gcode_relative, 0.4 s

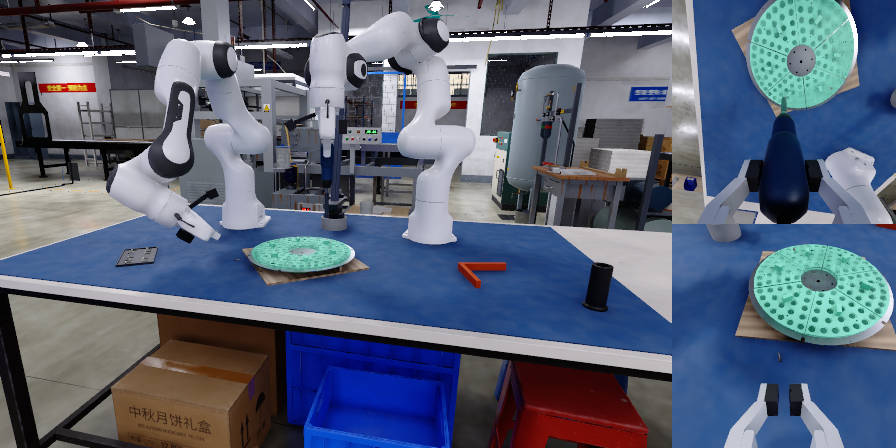R 489 -226 91, -55 59 -60, 73 69 0, 9. L 415 74 318, 0 0 -100, -97 -26 0, 36. Camera 1406 326 380, -95 -21 -24, -22 97 1

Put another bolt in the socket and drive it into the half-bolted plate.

T1 G91 G1 X-14.9 Y10.8 Z-5.6 A-9.2 B-8.8 C10.0 S9.7
T2 G91 G1 X-6.2 Y25.1 Z0.4 A0.0 B0.0 C0.0 S26.6
